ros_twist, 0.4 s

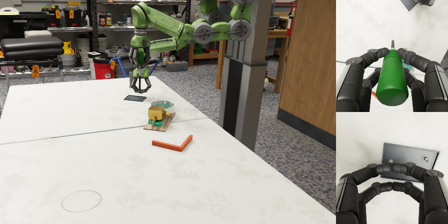R 459 -159 795, 3 10 -99, 91 -42 -2, 0, tips 18 -7 131, 18 6 131, -18 6 130, -18 -6 130. L 520 27 1007, 1 -6 -100, -99 -17 1, 12, tips 18 15 145, 18 -13 145, -18 -5 145, -18 6 146. Base. Camera 950 1489 1355, -35 -86 -37, -93 36 3

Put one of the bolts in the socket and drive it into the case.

right_twist: {linear: {x: 0.004, y: 0.043, z: 0.016}, angular: {x: 0.67, y: -0.26, z: 0.03}}
right_gripper: {position: 0.000}
right_thumb: {thumb_x: 0.000, thumb_y: 0.000, thumb_z: 0.000}
right_index: {index_x: 0.000, index_y: 0.000, index_z: 0.000}
right_middle: {middle_x: 0.000, middle_y: 0.000, middle_z: 0.000}
right_ring: {ring_x: 0.000, ring_y: 0.000, ring_z: 0.000}
left_twist: {linear: {x: -0.004, y: -0.015, z: -0.018}, angular: {x: -0.16, y: -0.03, z: -1.01}}
left_gripper: {position: 0.000}
left_thumb: {thumb_x: 0.000, thumb_y: 0.000, thumb_z: 0.000}
left_index: {index_x: 0.000, index_y: 0.000, index_z: 0.000}
left_middle: {middle_x: 0.000, middle_y: 0.000, middle_z: 0.000}
left_ring: {ring_x: 0.000, ring_y: 0.000, ring_z: 0.000}
cmd_vel: {linear: {x: 0.000, y: 0.000}, angular: {z: 0.000}}
